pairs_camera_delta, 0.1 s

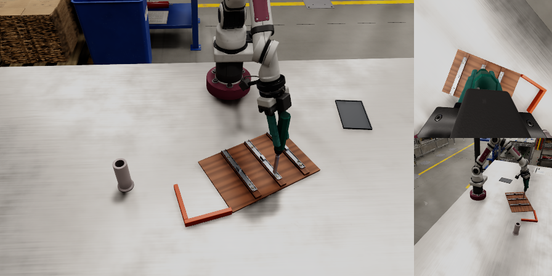R 197 1 926, 26 82 51, -71 52 -48, 27. Camera 1591, 0 -70 -72

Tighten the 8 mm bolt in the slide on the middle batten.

position x=-3 y=+0 z=+1 rotation rx=+0.2 ry=-0.4 rz=+0.4 grip=-27
